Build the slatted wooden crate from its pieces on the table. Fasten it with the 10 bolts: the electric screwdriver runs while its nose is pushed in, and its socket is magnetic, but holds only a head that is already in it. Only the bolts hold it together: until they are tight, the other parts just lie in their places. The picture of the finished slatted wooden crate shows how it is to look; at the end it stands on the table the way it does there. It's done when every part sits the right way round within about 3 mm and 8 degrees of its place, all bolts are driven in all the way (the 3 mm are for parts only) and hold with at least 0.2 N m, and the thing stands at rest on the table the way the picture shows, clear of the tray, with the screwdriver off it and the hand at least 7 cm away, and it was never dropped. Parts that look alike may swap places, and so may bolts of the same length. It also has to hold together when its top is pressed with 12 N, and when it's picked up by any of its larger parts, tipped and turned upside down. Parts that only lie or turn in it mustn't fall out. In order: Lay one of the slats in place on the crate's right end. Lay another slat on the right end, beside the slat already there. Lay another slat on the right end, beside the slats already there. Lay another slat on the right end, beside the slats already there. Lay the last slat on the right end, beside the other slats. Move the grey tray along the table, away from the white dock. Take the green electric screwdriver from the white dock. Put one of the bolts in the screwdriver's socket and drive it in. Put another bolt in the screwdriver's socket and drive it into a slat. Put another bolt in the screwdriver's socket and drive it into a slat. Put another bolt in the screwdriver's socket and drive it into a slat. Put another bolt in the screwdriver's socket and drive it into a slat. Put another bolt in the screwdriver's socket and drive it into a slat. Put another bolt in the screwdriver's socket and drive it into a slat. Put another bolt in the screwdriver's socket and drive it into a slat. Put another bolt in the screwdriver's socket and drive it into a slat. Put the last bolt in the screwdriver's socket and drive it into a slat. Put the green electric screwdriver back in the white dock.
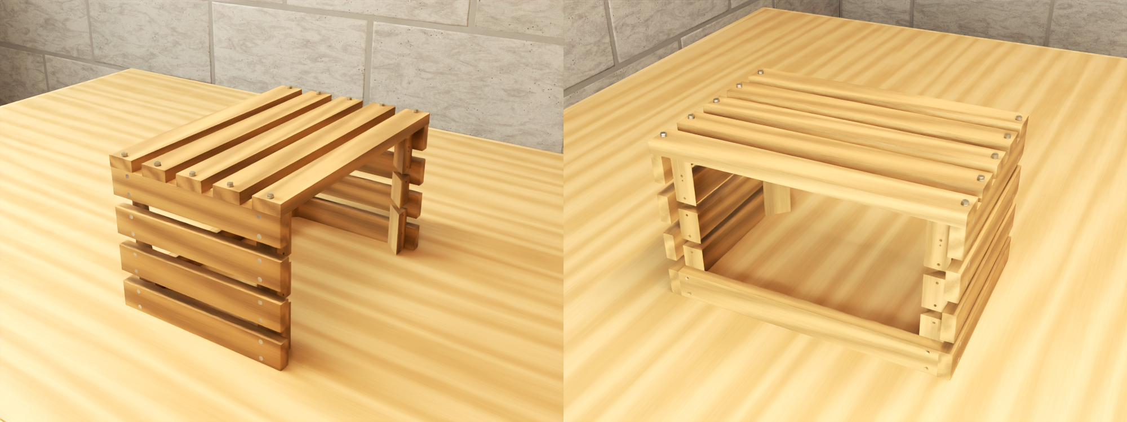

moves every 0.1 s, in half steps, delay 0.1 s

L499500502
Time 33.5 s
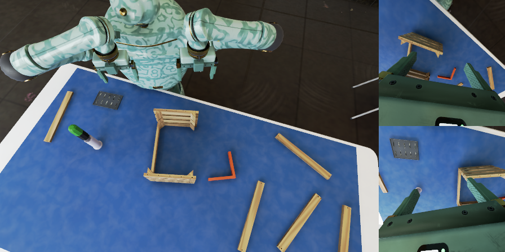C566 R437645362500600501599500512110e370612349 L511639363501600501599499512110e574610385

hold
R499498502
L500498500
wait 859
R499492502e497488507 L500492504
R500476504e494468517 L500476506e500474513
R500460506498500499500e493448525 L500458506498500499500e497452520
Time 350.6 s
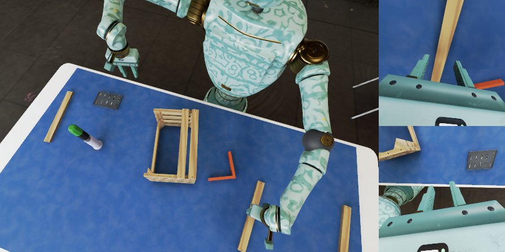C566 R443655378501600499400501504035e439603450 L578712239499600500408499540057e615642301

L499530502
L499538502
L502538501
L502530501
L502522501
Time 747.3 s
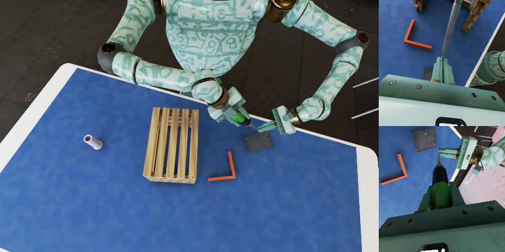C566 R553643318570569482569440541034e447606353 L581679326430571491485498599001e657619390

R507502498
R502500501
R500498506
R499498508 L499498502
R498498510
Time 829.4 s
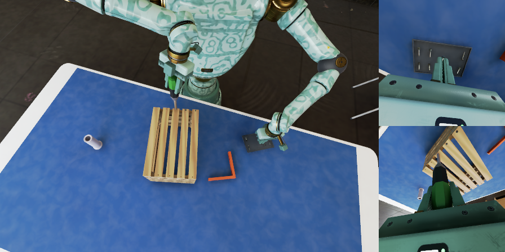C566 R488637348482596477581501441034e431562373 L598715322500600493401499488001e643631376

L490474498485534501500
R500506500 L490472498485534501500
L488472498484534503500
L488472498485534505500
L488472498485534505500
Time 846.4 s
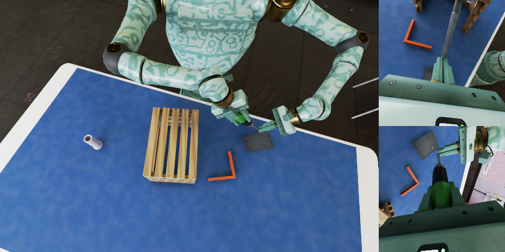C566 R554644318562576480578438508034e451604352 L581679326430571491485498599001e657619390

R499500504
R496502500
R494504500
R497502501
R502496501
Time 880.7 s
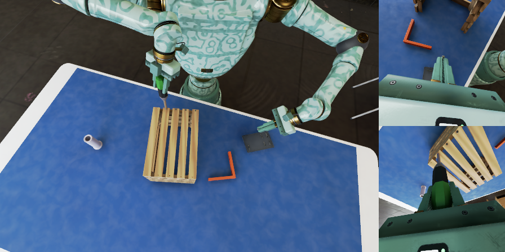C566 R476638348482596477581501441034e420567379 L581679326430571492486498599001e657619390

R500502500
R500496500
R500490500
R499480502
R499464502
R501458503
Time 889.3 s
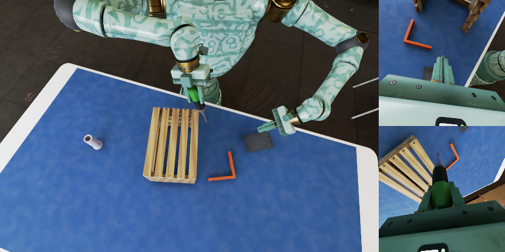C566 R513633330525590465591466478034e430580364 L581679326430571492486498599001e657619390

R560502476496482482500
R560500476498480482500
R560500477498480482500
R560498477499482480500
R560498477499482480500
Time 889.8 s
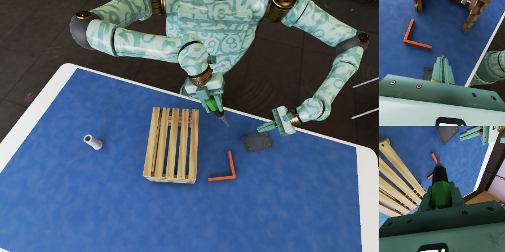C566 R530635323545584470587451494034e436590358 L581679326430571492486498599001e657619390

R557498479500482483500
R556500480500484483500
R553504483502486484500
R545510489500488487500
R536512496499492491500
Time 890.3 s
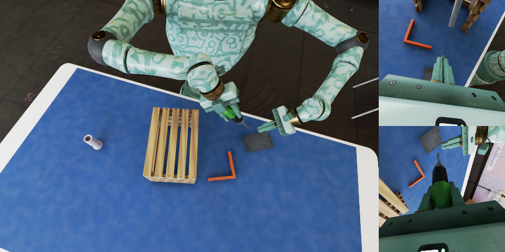C566 R545637317560577479579439506034e445600353 L581679326430571492486498599001e657619390

R525512501
R516510504
R507504503
hold
hold
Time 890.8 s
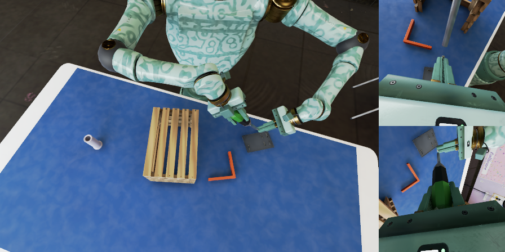C566 R550640317563575480578437508034e448603352 L581679326430571492486497599001e657619390

hold
hold
R499498502501500498500
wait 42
R503500503
R506506507
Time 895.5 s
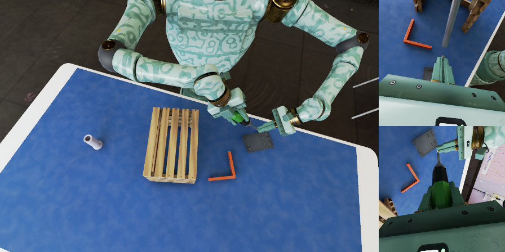C566 R550640317563575480577437508034e448603352 L581679326430571492486497599001e657619390

R508510507
R508510507
R507508505
R507508505 L500496500
R506506502
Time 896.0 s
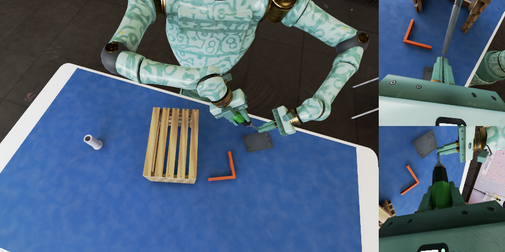C566 R553644318563575480577437508034e449605352 L581679326430571492486497599001e657619390

R504504500 L499498502
R502500501
R500498504
R501496509
R501496509
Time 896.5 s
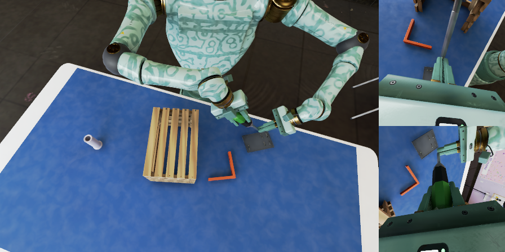C566 R553644318563575480577437508034e450605352 L581679326430571492486497599001e657619390

R500498504
R498500499
R497502497
R497502497
R500498500
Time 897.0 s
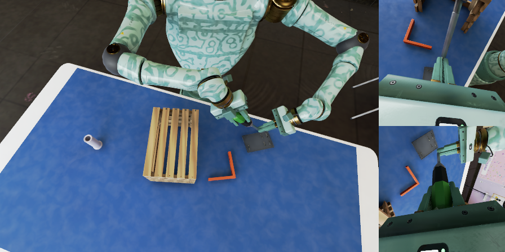C566 R553645318564575481577436508034e450606352 L581679326430571492485497599001e657619390

R503496503
R504494506
R504494506
R500498504
R497502501
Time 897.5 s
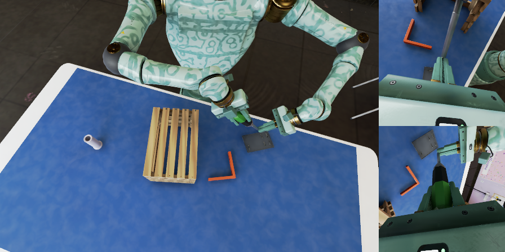C566 R553644318563575480578437508034e450605352 L581679326430571492486497599001e657619390

R496504500
R496504500
R499500502
R504496501
hold
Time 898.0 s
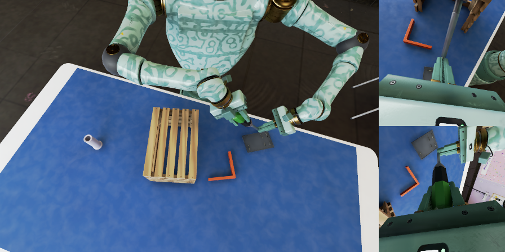C566 R553645318563575480577437508034e450606352 L581679326430571492486497599001e657619390

hold
hold
hold
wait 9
R501498503494494498500
R501496503486484497500
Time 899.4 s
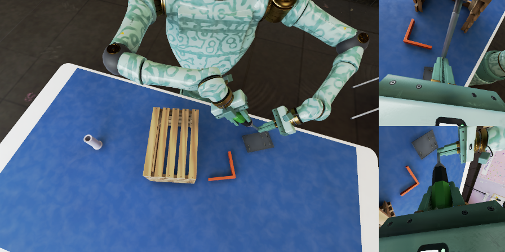C566 R553645318564574480577437510034e450606352 L581679326430571492485498599001e657619390

R503496503480476497500
R504496506480474497500
R502496505480474497500
R503498503480474497500
R502498501480474497500
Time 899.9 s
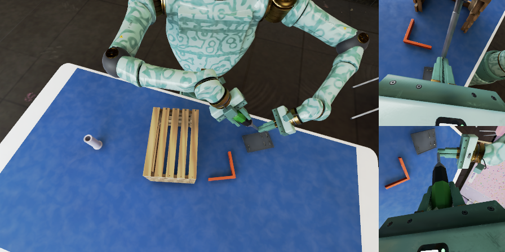C566 R554644318569570481571439536034e448610352 L581679326430571492486497599001e657619390

R501500498480474497500
R502498501480474497500
R503498503478476496500
R504496506478476496500
R506494507480476497500
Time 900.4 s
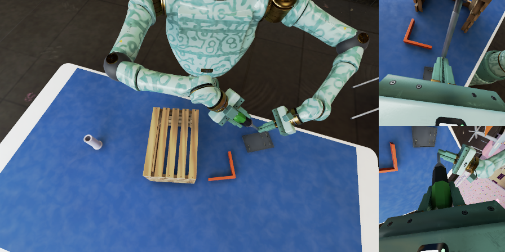C566 R555643318576564486555448565034e446616354 L581679326430571492485497599001e657619390

R504496506480476497500
R502498505480476497500
R500498504481474495500
R503498503480474497500
R503498503484482496500
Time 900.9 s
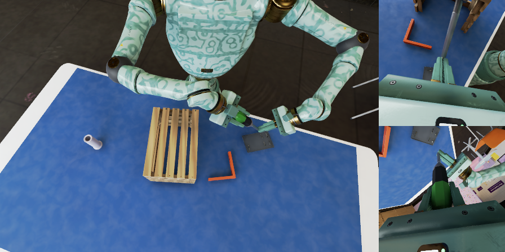C566 R556642319580560493537461585034e446621354 L581679326430571492486498599001e657619390

R503498503493492497500
hold
hold
R499498502
hold
hold
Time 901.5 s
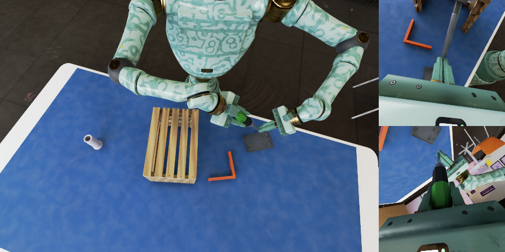C566 R556643319581559494533464587034e447622355 L581679326430571492486498599001e657619390

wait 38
L499498502498500499515
L499500502498500499507
hold
hold
hold
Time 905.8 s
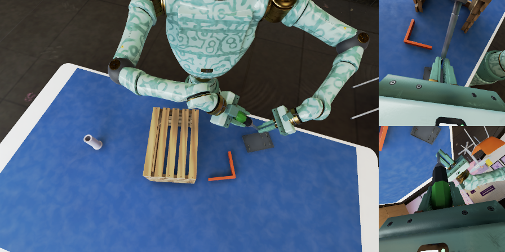C566 R556643319581559494533464587034e447622355 L581679326430571491486498599007e657619390

hold
L500498500
R497494501500500500500 L504494501
R496492500 L509488503
R487486501500500500500 L513488505501504498500
R477480504499500502500 L514492503501510496500
R461476507499500504500 L510500502501518492500
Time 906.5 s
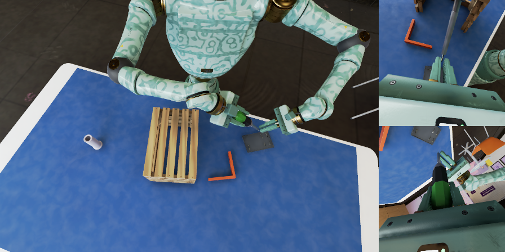C566 R555642319580559494534464587034e446621355 L583677326431572492487498599007e657618391

R446474514499500508500 L506512500500524487500
R432474522500502513500 L502520501499530485500
R424476527498502516500 L499526502500532483500e476496457
R419478529497502520500 L500528500498534482500
R416478531497502520500 L501528498497534484500
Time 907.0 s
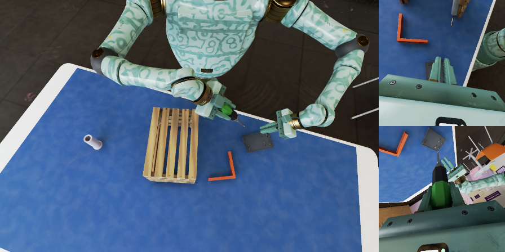C566 R540636323574567492538468587034e434614358 L584681326439579507509498600007e653618383

R416478531497502518500 L501528498496534483500
R416478531497500518500 L501528498494534483500
R416478531497500520500e450456537 L501528498494532483500
R417480529499502521500 L501528496493532485500
R416482531499502521500 L501530496493534485500
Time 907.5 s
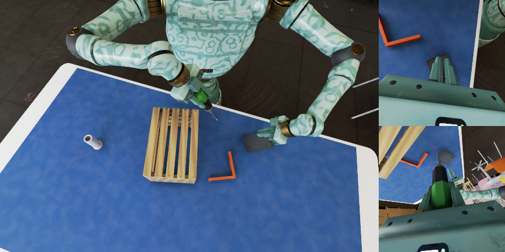C566 R515630332558581489545480587034e416600369 L585691326458588521543499590007e644618372

R419482529497502518500 L501528496491534484500
R417484529497502518500 L500526496488534485500
R416488531499502521500 L502526494488532487500
R416492531499502521500 L503528493488532487500
R416494531497502520500 L501528492488534487500
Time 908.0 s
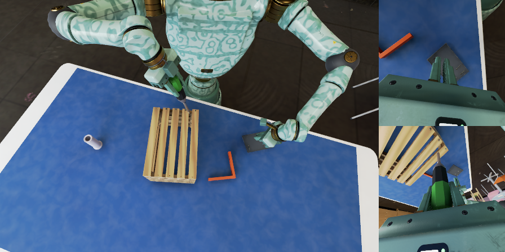C566 R493626340542590487549490587034e405595382 L585699325477595523568499573007e637618365

R419498529497502520500 L501526492487534489500
R422502526499502519500 L501524492486532491500
R436506523501502515500 L501526492486532491500
R451512518500502513500 L499526491484534492500
R468514512499500508500 L499526491484534492500
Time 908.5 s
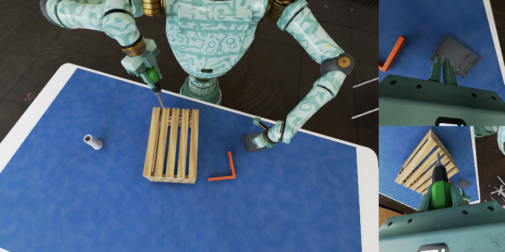C566 R475627347528595485551498586034e398594392 L586706323491598517586499551007e633619362

R485512507500500504500 L499526491483532494500
R495506502 L499528491485530494500
L498530493487528495500
L500532496491522497500
L499532497494512500500
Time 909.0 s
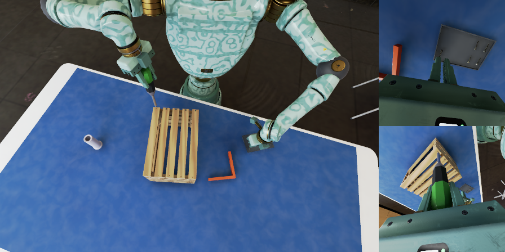C566 R471630348524596485552501586034e397596395 L586715320501600504598499521007e630622361

L501528498496506500500
L500522500
L500512500
hold
hold
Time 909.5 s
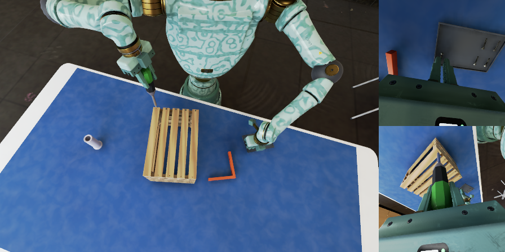C566 R471630348524596485552501586034e397596395 L586721320501600501598499517007e629625361

hold
hold
hold
hold
hold
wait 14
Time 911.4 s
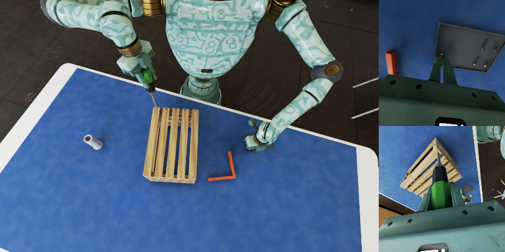C566 R471630348524596485552501586034e397596395 L586721320501600501598499517007e629625361

hold
hold
hold
hold
hold
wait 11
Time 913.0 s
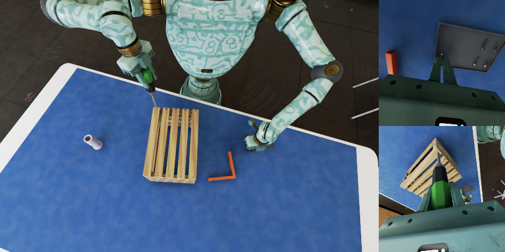C566 R471630348524596485552501586034e397596395 L586721320501600501598499517007e629625361

hold
hold
hold
hold
hold
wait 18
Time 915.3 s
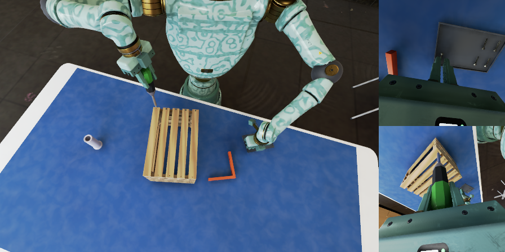C566 R471630348524596485552501586034e397596395 L586721320501600501598499517007e629625361

hold
hold
hold
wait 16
R500500500
R500502500
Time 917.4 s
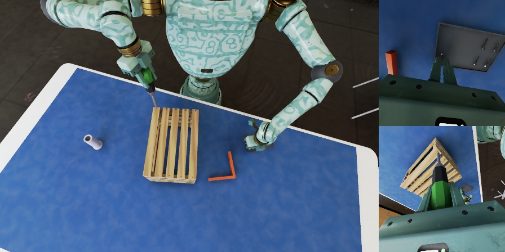C566 R471630348524596485552501586034e397596395 L586721320501600501598499517007e629625361

R500506500
R500508500
R499508502
R499504502
hold
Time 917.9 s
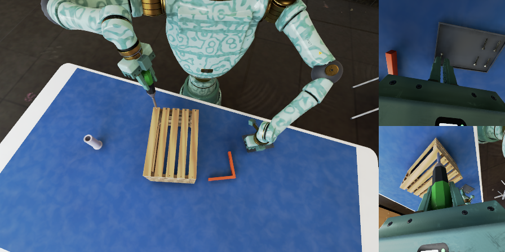C566 R470633348524596485552501586034e397597395 L586721320501600501598499517007e629625361

hold
hold
hold
hold
hold
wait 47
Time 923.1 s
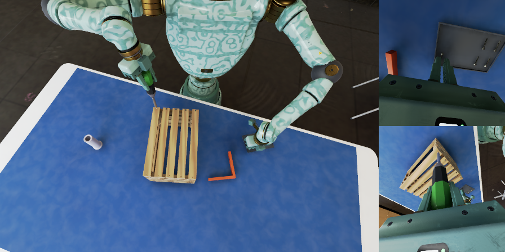C566 R470633348524596485552501586034e397597395 L586721320501600501598499517007e629625361

hold
hold
hold
hold
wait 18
R501500503 L500504500
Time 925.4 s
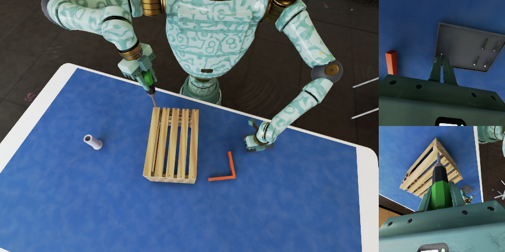C566 R470633348524596485552501586034e397597395 L586721320501600501598499517007e629625361

R501504503 L500508500500502500500
R499506502 L500512500500504500500
R499506502 L500512500
R501506503 L499512502
R501506503 L499510502
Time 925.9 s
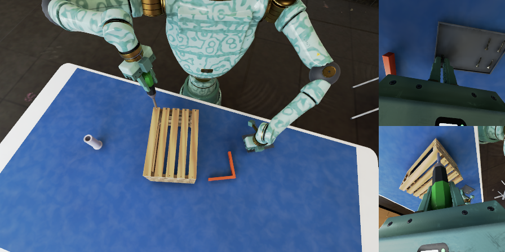C566 R471635348524596485552501586034e396598396 L586724320501600501599499516007e627627361

R500506500 L500508500
R500506500 L500504500500500500493
R500508500500500500500
R500508500
R500496500 L500500500
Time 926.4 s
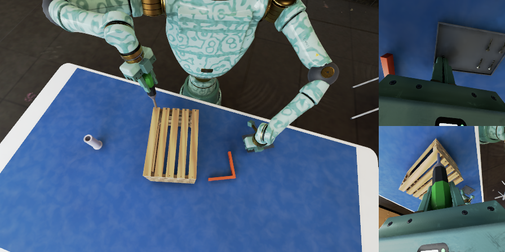C566 R471636348524596484552501586034e396598396 L586724320501600501599499516001e627628361

hold
hold
hold
R500500500
hold
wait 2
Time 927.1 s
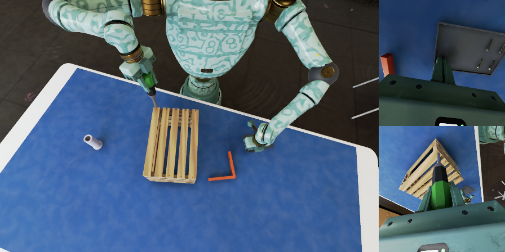C566 R470636348524596485552501586034e396598395 L586724320501600501599499516001e627628361

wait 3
R501502498
R501506498
R501508498
R501508498
R501510498
R501510498
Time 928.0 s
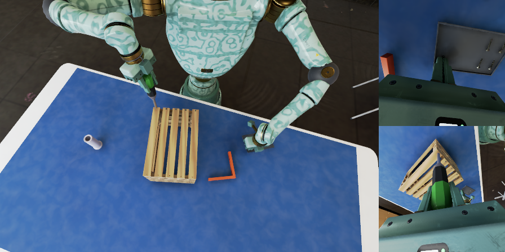C566 R471637347524596485552500586034e397598395 L586724320501600501599499516001e627628361

R500510500
hold
hold
R501510498
hold
